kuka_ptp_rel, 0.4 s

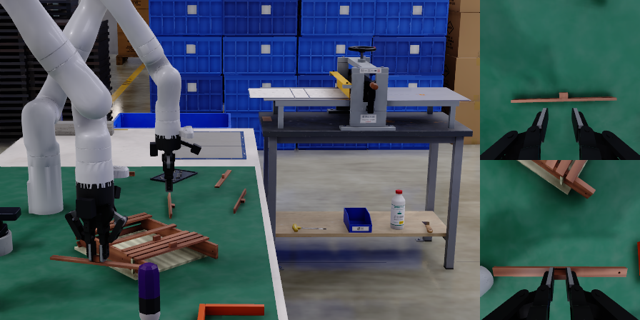R joints -24 15 -33 133 15 35 54, 322 -315 127, 0 -1 -100, 96 -28 0, 17. L joints 4 28 12 122 -11 31 11, 416 360 78, 0 0 -100, 7 -100 0, 36. Camera 585 -1731 669, 2 97 -24, 100 -2 0

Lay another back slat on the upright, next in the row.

R: PTP_REL {A1 14.90, A2 6.20, A3 -3.45, A4 -7.11, A5 6.26, A6 3.61, A7 -3.44}
R: GRIP(11.3)
L: PTP_REL {A1 0.03, A2 0.16, A3 -0.07, A4 0.04, A5 -0.05, A6 -0.20, A7 -0.04}
